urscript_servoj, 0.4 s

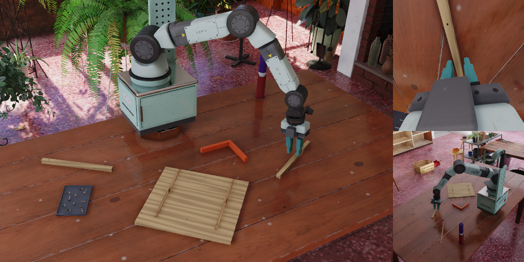R joints -47 65 -6 81 8 29 103, 429 365 37, 10 4 -99, -89 -44 -11, 28. Camera 1553 -698 1068, -73 42 -54, 48 88 2
servoj([-0.8257, 1.1270, -0.1118, 1.4168, 0.1352, 0.5064, 1.7906])
rq_move(180)

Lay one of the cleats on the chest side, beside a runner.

servoj([-0.7685, 1.2093, -0.0854, 1.2763, 0.1370, 0.6591, 1.7478])
rq_move(172)
